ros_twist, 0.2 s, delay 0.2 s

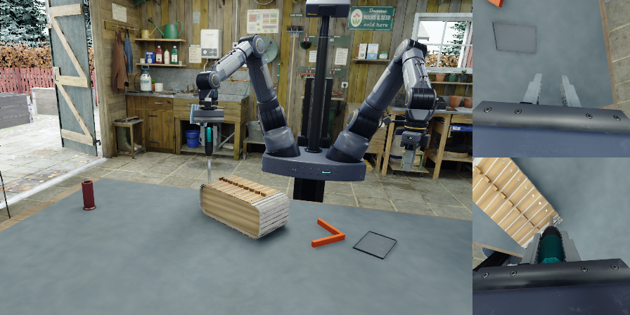R 461 -391 279, 15 7 -99, 36 -93 -1, 31. L 453 300 251, -1 0 -100, -88 47 1, 30. Base. Camera 1608 -47 567, -94 -20 -28, -21 98 3

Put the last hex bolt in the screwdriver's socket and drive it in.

right_twist: {linear: {x: -0.006, y: -0.004, z: 0.000}, angular: {x: 0.00, y: 0.00, z: 0.00}}
right_gripper: {position: 0.000}
left_twist: {linear: {x: 0.000, y: 0.000, z: 0.000}, angular: {x: 0.00, y: 0.00, z: 0.00}}
left_gripper: {position: 0.030}
cmd_vel: {linear: {x: 0.000, y: 0.000}, angular: {z: 0.00}}
